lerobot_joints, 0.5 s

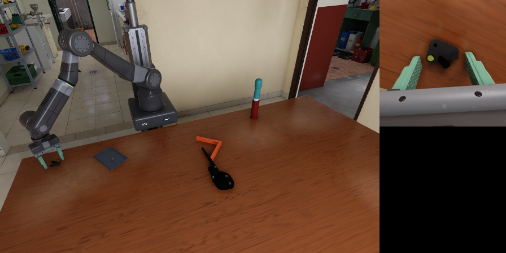R joints 57 59 71 0 51 -86, 324 -529 13, -1 1 -100, 48 -88 -1, 66. Torso joints 420. Base. Camera 1301 -164 703, -80 25 -55, 33 94 -4
{"j1.pos": 57.2, "j2.pos": 58.8, "j3.pos": 70.8, "j4.pos": -0.1, "j5.pos": 50.6, "j6.pos": -85.9, "grip.pos": 60, "t1.pos": 419.6, "forward.pos": 0.0, "left.pos": 0.0, "turn_left.pos": 0.0}

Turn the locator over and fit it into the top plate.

{"j1.pos": 57.2, "j2.pos": 58.4, "j3.pos": 70.8, "j4.pos": -0.1, "j5.pos": 51.0, "j6.pos": -85.9, "grip.pos": 57, "t1.pos": 419.6, "forward.pos": 0.0, "left.pos": 0.3, "turn_left.pos": 0.0}
